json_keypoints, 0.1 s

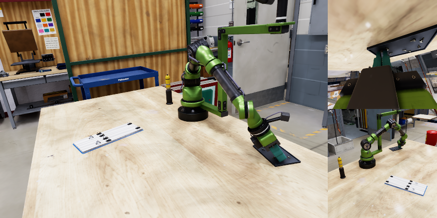R -11 552 23, -49 29 -82, -50 -86 0, 6. Camera 621 1013 473, -38 -86 -33, -90 43 -8
{"arm": {"points": [48.0, 517.3, 121.2, -4.4, 563.2, 22.6, -17.6, 540.5, 22.6]}}

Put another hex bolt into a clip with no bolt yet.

{"arm": {"points": [48.1, 517.2, 126.2, -5.1, 561.9, 27.6, -16.8, 541.7, 27.6]}}
